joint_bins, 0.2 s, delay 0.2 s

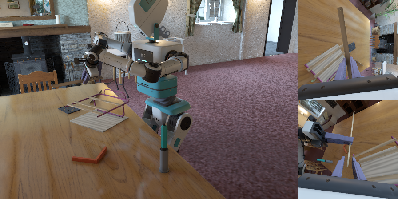R joints 121 62 -105 135 -93 41 -87, 432 -70 1070, 47 62 -63, -1 -71 -71, 30. L joints 89 23 -72 79 -69 70 -126, 522 -61 1063, 0 -71 -71, -1 -71 71, 16. Torso joints 329. Base. Camera 1085 1335 1477, -56 -76 -35, -80 60 -2

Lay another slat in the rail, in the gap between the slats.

128 128 128 127 129 128 126 59 128 128 128 127 128 128 128 0 128 128 128 128
